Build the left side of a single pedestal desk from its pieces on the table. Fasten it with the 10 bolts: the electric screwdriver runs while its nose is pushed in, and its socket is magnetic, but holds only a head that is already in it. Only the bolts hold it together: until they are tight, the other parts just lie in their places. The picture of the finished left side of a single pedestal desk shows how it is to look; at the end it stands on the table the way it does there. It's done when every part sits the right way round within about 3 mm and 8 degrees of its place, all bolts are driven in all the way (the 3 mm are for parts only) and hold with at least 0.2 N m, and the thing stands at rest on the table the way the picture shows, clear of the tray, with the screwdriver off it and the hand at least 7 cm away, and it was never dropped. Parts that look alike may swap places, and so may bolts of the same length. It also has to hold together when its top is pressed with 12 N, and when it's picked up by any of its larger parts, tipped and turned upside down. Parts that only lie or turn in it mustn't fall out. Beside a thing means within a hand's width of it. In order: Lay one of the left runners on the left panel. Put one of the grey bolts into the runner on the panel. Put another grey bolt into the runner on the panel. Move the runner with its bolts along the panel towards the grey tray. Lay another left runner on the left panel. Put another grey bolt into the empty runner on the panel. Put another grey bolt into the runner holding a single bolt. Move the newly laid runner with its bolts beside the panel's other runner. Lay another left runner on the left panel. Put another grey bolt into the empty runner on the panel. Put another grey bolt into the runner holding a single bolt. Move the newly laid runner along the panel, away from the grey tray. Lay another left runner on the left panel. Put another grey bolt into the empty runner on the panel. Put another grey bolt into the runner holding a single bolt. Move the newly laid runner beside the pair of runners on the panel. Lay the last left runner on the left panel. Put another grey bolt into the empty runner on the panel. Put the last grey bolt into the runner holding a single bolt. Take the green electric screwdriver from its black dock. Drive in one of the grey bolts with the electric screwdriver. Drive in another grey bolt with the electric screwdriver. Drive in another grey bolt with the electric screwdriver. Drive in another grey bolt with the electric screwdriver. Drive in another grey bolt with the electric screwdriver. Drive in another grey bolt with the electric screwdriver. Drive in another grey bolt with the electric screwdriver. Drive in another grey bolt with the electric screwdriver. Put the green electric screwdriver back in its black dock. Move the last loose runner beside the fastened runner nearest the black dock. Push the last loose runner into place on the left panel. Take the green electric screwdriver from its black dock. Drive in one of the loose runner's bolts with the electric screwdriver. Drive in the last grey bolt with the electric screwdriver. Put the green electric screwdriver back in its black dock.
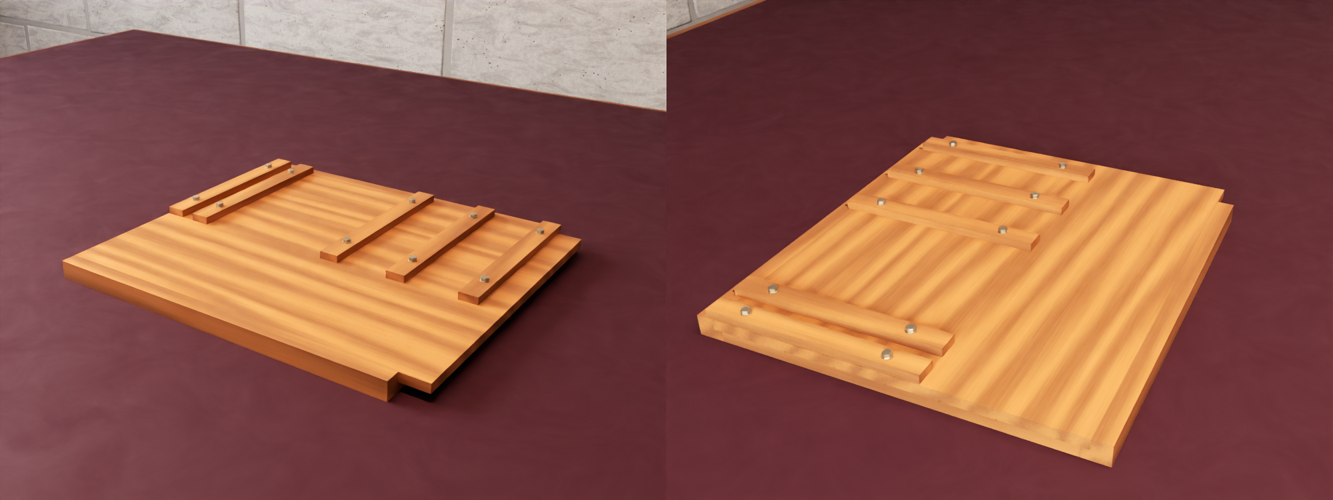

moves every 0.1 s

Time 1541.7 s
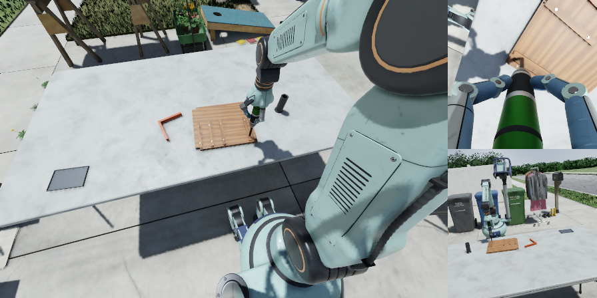C562 R529622350499600499477501597027t500477646i517509646m481510646e541512279 E486562

R500506500t498529484
R500506500t498529484m533476473
R500507500t498529484
R500508500t498529484
